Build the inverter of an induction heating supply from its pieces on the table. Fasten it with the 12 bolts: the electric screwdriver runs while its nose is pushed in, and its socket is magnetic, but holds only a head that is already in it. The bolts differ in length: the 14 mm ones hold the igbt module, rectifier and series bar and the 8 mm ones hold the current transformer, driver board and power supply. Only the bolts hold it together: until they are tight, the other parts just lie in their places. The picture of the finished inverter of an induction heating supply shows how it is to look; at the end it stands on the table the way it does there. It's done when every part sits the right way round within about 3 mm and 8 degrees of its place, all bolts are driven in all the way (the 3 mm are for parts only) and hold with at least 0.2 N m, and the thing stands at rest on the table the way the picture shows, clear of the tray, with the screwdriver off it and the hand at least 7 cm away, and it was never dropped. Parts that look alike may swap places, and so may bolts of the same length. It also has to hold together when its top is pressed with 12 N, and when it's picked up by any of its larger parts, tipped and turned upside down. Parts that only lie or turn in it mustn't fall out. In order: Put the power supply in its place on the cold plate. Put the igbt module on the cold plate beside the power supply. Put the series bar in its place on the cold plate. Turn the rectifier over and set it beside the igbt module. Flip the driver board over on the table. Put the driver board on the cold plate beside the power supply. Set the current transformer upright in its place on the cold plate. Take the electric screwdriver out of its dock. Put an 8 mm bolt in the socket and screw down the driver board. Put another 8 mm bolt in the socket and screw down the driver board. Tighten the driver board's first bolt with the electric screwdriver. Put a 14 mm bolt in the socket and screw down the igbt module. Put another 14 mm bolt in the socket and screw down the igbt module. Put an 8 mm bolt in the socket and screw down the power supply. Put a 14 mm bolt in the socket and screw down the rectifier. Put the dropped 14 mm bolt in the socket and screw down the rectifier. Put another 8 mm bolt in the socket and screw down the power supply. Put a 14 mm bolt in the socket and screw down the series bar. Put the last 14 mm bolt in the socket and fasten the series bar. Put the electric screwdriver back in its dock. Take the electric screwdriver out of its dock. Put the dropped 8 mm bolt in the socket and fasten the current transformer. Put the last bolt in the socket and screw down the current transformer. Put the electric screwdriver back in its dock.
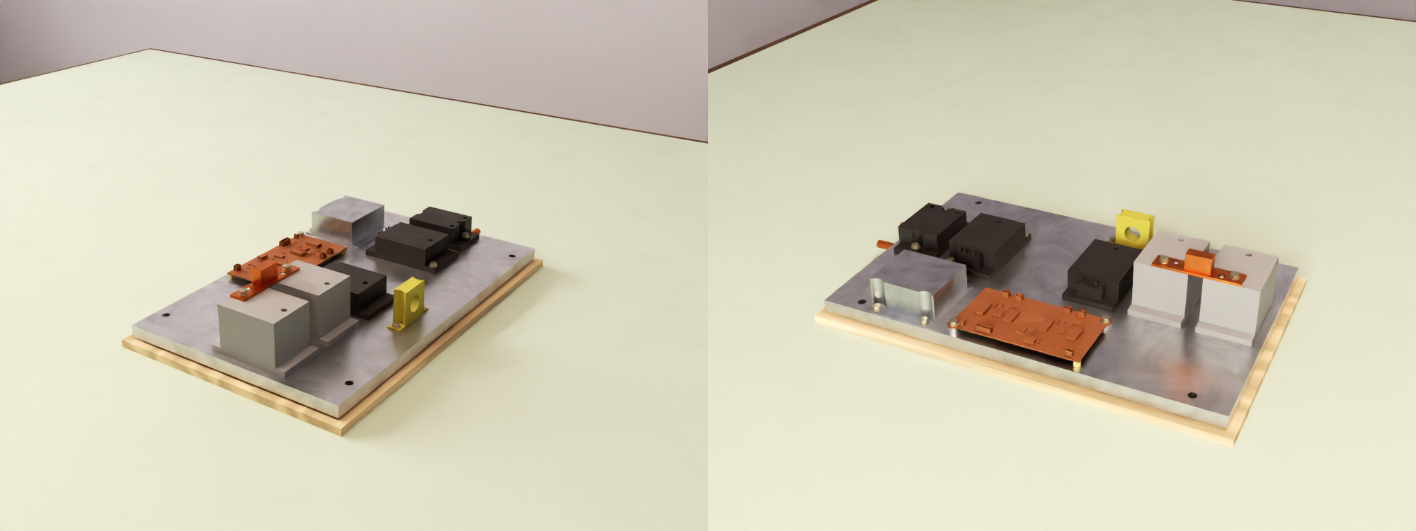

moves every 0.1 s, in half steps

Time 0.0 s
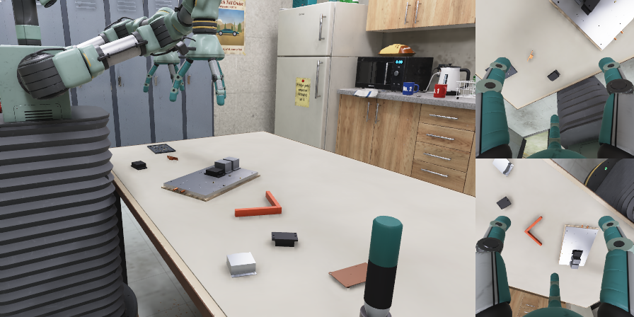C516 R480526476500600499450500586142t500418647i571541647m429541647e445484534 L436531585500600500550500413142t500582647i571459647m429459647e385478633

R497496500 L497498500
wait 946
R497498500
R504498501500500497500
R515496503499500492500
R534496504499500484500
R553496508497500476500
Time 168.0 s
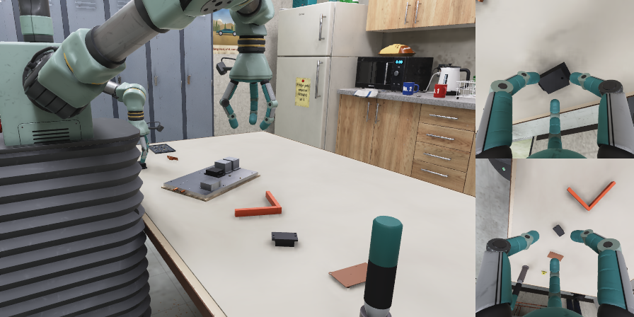C516 R508537449500600500595500532058t500463647i532519647m468519646e488474381 L404597586499600499564500423056t500535646i531482646m469482646e338517602

Lt500501500
hold
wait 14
L500500497
L500502497
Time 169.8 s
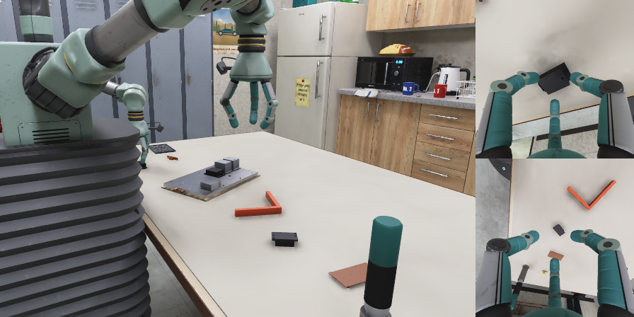C516 R508537449500600500595500532058t500463647i532519647m468519646e488474381 L404597586500600499564500423057t500537646i531482646m468482646e338518602

L500508497
L500514497501500498500
L500520497
L500524497
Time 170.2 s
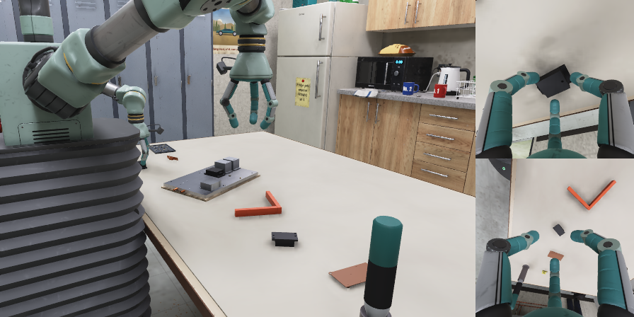C516 R508537449500600500595500532058t500463647i532519647m468519646e488474381 L404599586500600500564500423057t500537646i531482646m468482646e339518602

L500522497
L500516497
L500510497
hold
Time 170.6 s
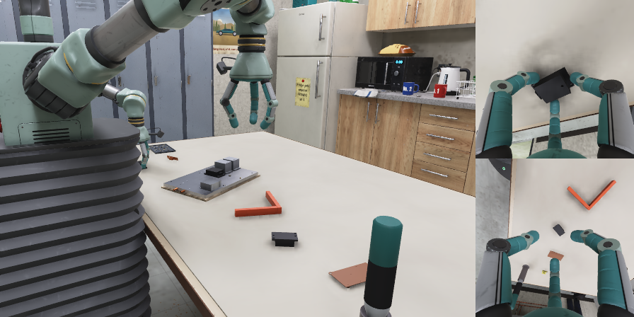C516 R508537449500600500595500532058t500463647i532519647m468519646e488474381 L404603586500600500564500423057t500537646i531482646m468482646e340519603

hold
hold
Lt500496500i496502500m504502500
hold
Lt500495500i496502500m504502500
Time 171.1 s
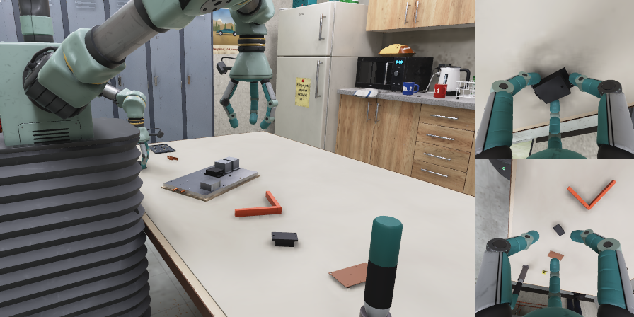C516 R508537449500600500595500532058t500463647i532519647m468519646e488474381 L404603586500600500564500423051t500534646i529483646m471483646e340519603

Lt500496500i496502500m504502500
Lt500496500i496502500m504502500
Lt500496500i496502500m504502500
Lt500496500i501500500m499500500
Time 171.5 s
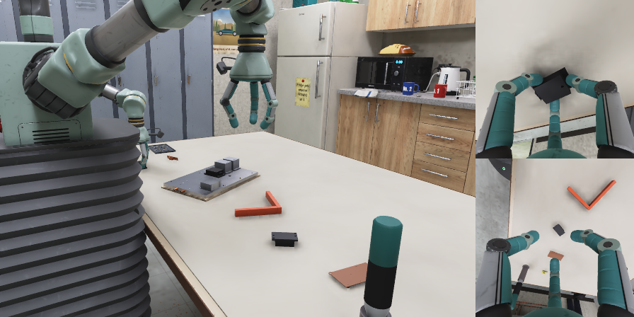C516 R508537449500600500595500532058t500463647i532519647m468519646e488474381 L404603586500600500564500423043t500529646i526485647m474485647e340519603

Lt500496500i501500500m499500500
Lt500499500i497501499m503501499
Lt500494498i490506497m510506497
Lt500490496i483510494m517509494
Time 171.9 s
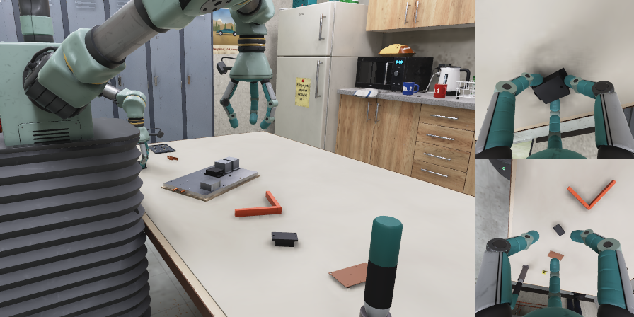C516 R508537449500600500595500532058t500463647i532519647m468519646e488474381 L404603586500600500564500423041t500526646i526485647m474486646e340519603

Lt500487495i481511492m519511492
Lt500487494m518509492
Li482509492
hold
hold
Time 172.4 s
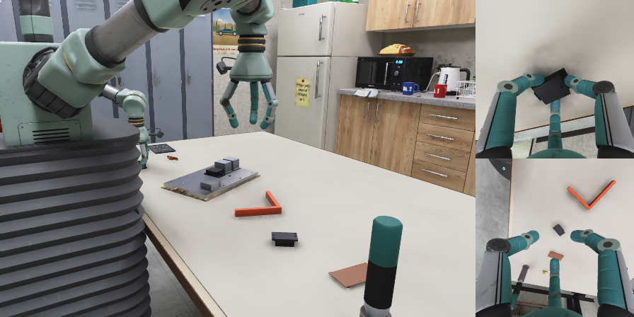C516 R508537449500600500595500532058t500463647i532519647m468519646e488474381 L404603586500600500564500423039t500526646i525487646m476487646e340519603

hold
Lm517509493
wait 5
Li483509493
hold
hold
hold
L498496499
L498490499
L498484499
L500472497
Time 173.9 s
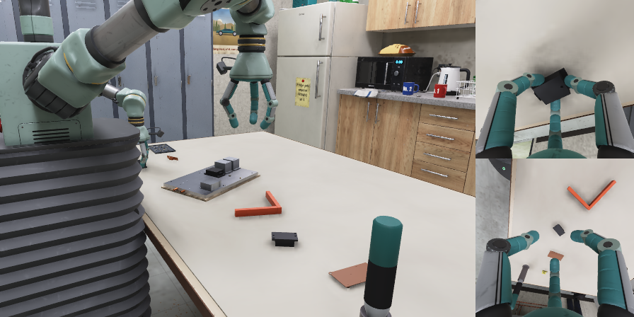C516 R508537449500600500595500532058t500463647i532519647m468519646e488474381 L404602586500600500564500423039t500527646i525487646m475487646e340519602

L501462496500496500500
L507452490500488500500
L513448485500476500500
L526452477500460500500
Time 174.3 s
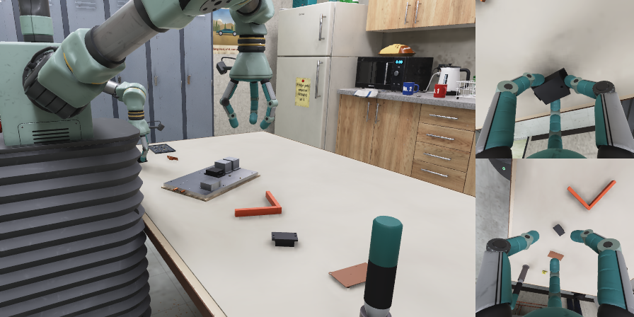C516 R508537449500600500595500532058t500463647i532519647m468519646e488474381 L405596585500600500568500427039t500527646i525487646m475487646e339518602

L535460468500444500500
L546470459500428500500e567490513
L553478452499416502500
L560484446500406500500
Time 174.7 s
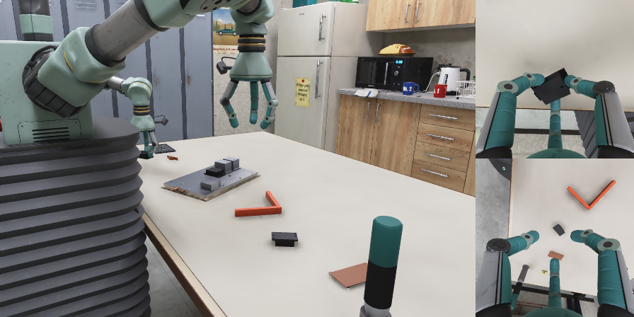C516 R508537449500600500595500532058t500463647i532519647m468519646e488473381 L413591579500600500592500460039t500526646i525487646m475487646e347516604

L561488445500402500500
L560488442502400501500
L560488442500400500500
L560488442500398500500e596512499
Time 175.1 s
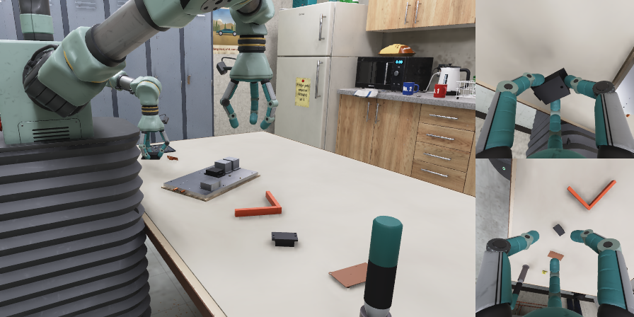C516 R508537449500600500595500532058t500463647i532519647m468519646e488473381 L421589571500600500600500506039t500526646i525487646m475487646e362518605

L561488445500398500500
L561488445500398500500m517509493
L561486445500400500500
L560488442500400500500
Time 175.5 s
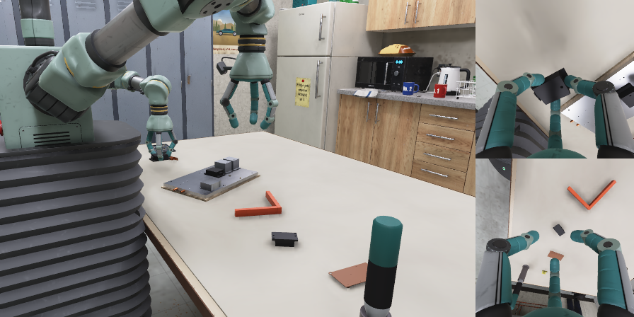C516 R508537449500600500595500532058t500463647i532519647m468519646e487475381 L431588562500600500581500558039t500526646i525487646m475487646e376520604

L562490443500400500500
L562490443502398501500
L562488443502398501500
L562488443502398501500
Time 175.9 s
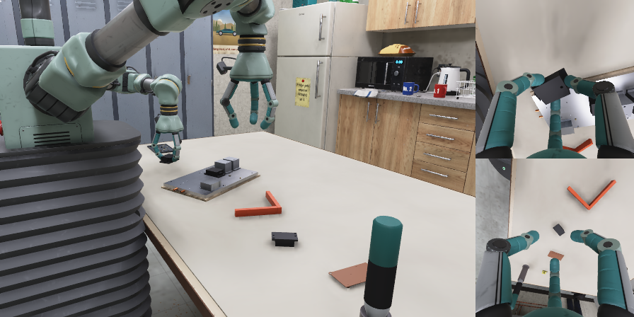C516 R508537449500600500595500532058t500463647i532519647m468519646e487475381 L443586552499600501532500595038t500526646i525487646m475487646e391524601

L562488443501400498500
L559488444501400498500
L559488444501400498500
L559488444500398500500t500487495
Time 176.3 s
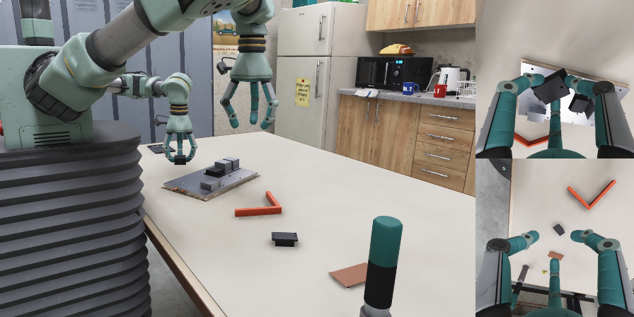C516 R508537448500600500595500532058t500463647i532519647m468519646e487475381 L453585543499600501478499598038t500526646i525487646m475488646e403529595

L561488445500400500500
L557492450501406498500
L549500454501416498500
L541512463501432498500
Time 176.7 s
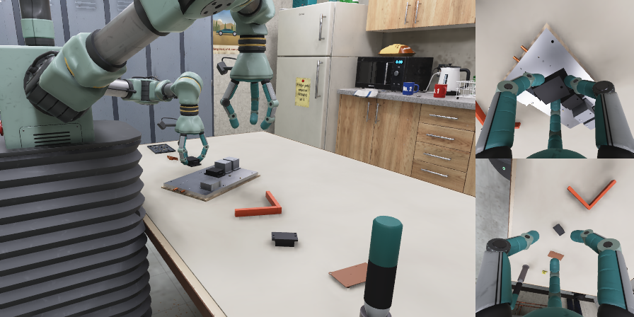C516 R508537448500600500595500532058t500463647i532519647m468519646e487475381 L461584536498600501437499578038t500526646i525487646m475488646e414533587

L530524472500446500500
L520536482500466500500
L510544490500480500500
L503544495
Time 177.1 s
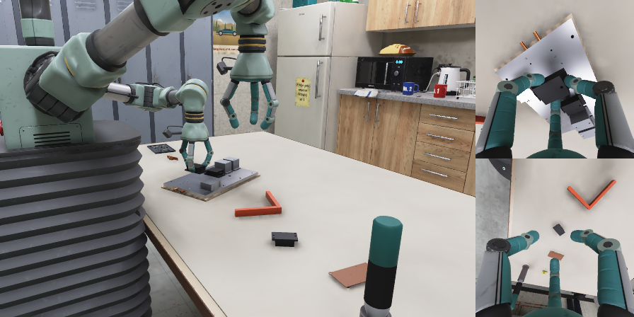C516 R508537448500600500595500532058t500463647i532519647m468519646e487475381 L466590532498600500420498560038t500526646i525487646m475488646e418539583

L498540499
L497530500
L497520500
L497512500
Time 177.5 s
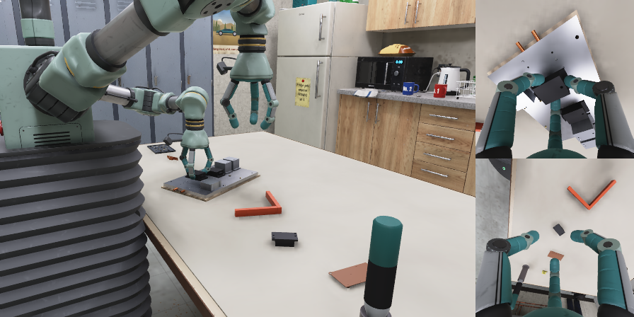C516 R508537448500600500595500532058t500463647i532519647m468519646e487475381 L466595532498600500420498559038t500526646i525487646m475488646e418543582

hold
Li483509493
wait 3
L497496500
hold
hold
L497496500500498500500
hold
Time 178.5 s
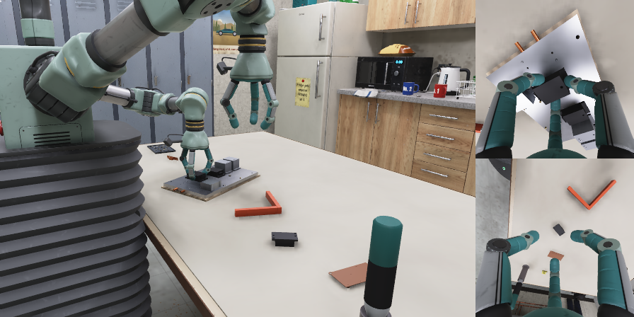C516 R508537448500600500595500532058t500463647i532519647m468519646e487475381 L466596532498600500420498559038t500526646i525487646m476488646e417543582

hold
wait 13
L497500500
hold
L498504503
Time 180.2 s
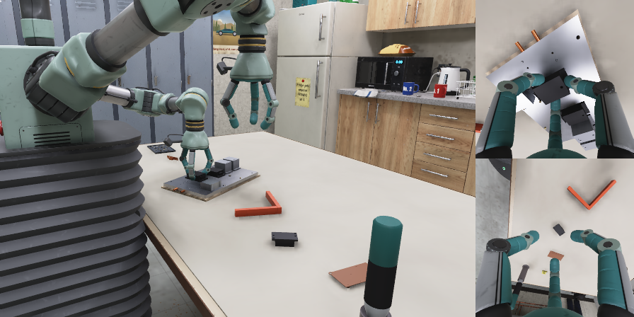C516 R508537448500600500595500532058t500463647i532519647m468519646e487475381 L465596532498600500419498559038t500526646i525487646m476488646e417543582

L497508505
L497510505
L495508504
L495504504
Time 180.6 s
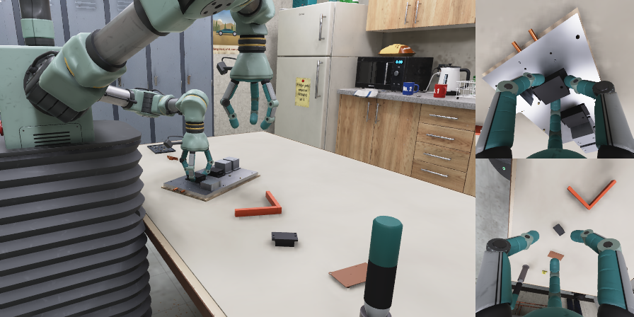C516 R508537448500600500595500532058t500463647i532519647m468519646e487475381 L465597533498600500419498559038t500526646i525487646m476488646e417544582

hold
hold
L497498500
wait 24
L498500499503500500500
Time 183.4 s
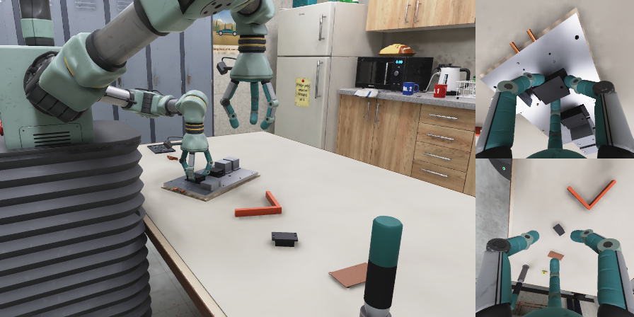C516 R508537448500600500595500532058t500463647i532519647m468519646e487475381 L465598533498600500419498559038t500526646i525487646m476488646e416545582

hold
L498502499
L497502500500500500500
L497502500
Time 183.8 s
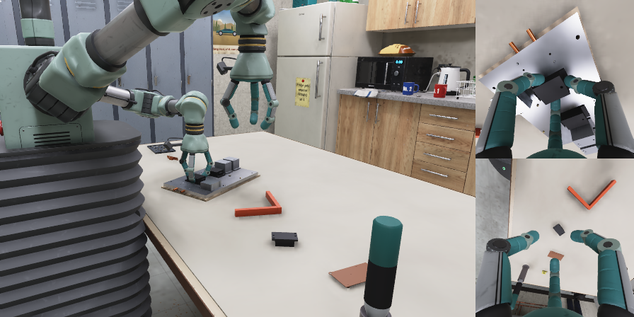C516 R508537448500600500595500532058t500463647i532519647m468519646e487475381 L465599533498600502419497559038t500526646i525487646m476488646e417545582

L497502500
L499502502
hold
L497500500
Li482509492
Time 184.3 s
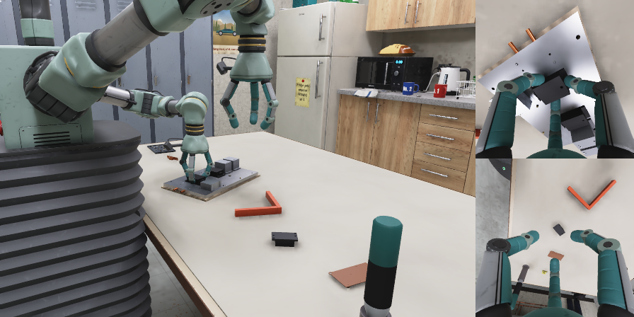C516 R508537448500600500595500532058t500463647i532519647m468519646e487475381 L465599533498600501419497559038t500526646i525487646m475488646e417545582

hold
hold
Lm517508493
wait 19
Lt500491497i487506495m513506495
Lt500497499i496502499m504502499
Lt500501500i501500500m499500500
Lt500502500i502499500m498499500
Lt500504500i503498500m497498500
Lt500506500i503497500m497497500
Lt500507501i503497500m497497500
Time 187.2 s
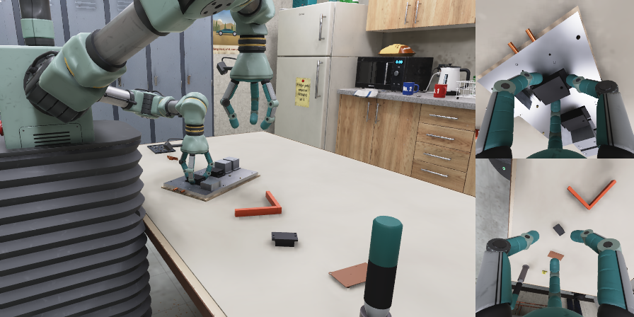C516 R508537448500600500595500532058t500463647i532519647m468519646e487475381 L465599533498600501419497559048t500531646i529485646m471485646e417545582

Lt500506501m498497500
Lt500503500
L497492500t500501500i500499500
L497486500
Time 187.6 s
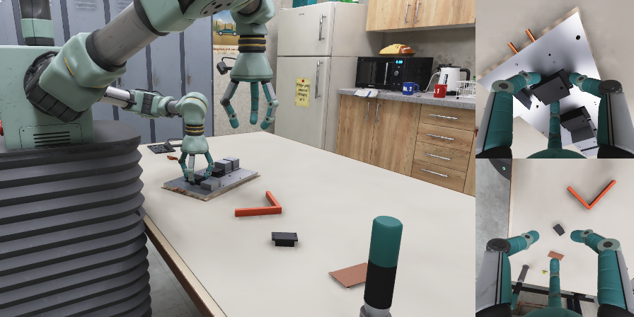C516 R508537448500600500595500532058t500463647i532519647m468519646e487475381 L465599533498600501419498559053t500535646i530483646m470483646e417545582

L499474502
L499464502
L499450502
L500438500
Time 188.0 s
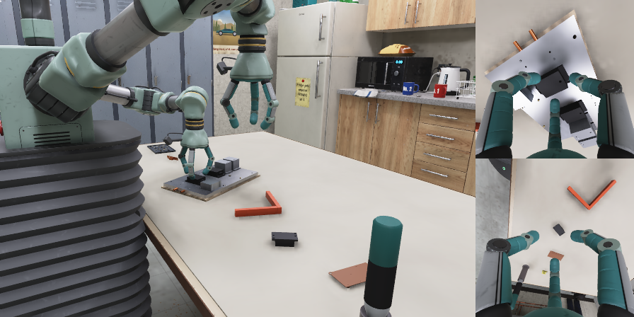C516 R508537448500600500595500532058t500463647i532519647m468519646e487475381 L465593533498600501419498559053t500535646i530483646m470483646e417542582

L500432500
L498432499
L497442500
L497456500
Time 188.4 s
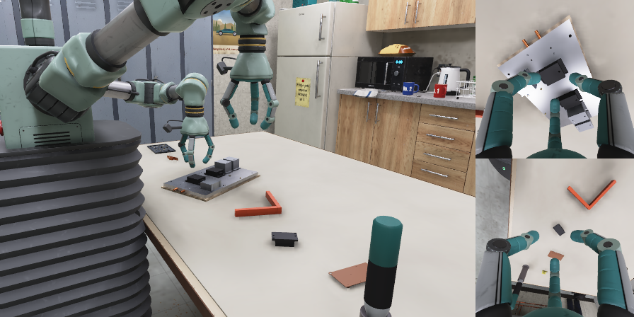C516 R508537448500600500595500532058t500463647i532519647m468519646e487475381 L466585533498600501419498559053t500535646i530483646m470483646e419536583

L497474500
L497486500
hold
hold
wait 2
